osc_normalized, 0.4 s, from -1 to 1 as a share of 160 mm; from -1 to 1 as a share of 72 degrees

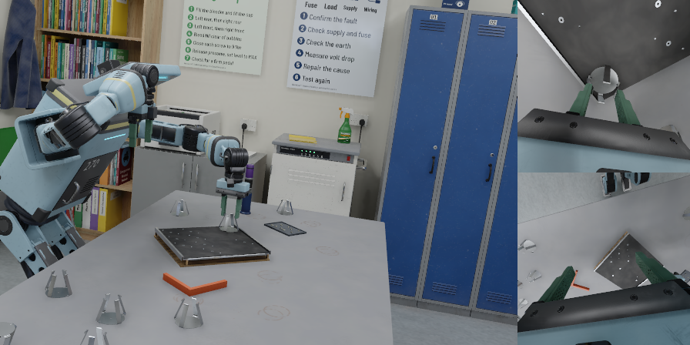R 366 -228 353, 1 0 -100, 0 100 0, 110. L 627 18 90, 0 0 -100, -99 13 0, 43. Base. Camera 1062 -1913 649, -17 97 -20, 97 20 11

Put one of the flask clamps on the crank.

[0.000, 0.000, 0.000, 0.000, 0.000, 0.000, -1.00, 0.010, 0.004, 0.023, 0.000, 0.000, 0.000, 0.40, 0.000, 0.000, 0.000]
